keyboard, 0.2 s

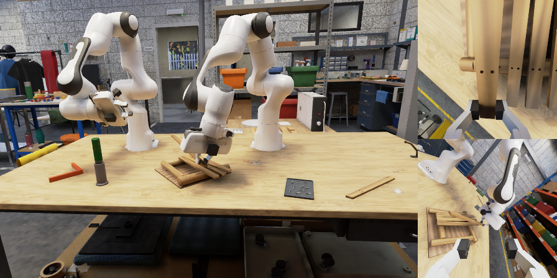R -345 158 1088, 99 1 -10, -7 -71 -70, 50. L -36 334 923, -31 95 4, 81 24 54, 20. Camera 436, -1 26 96, 100 4 0

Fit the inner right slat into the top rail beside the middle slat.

L> d3 f13 s6 k1 e1 l9 x20
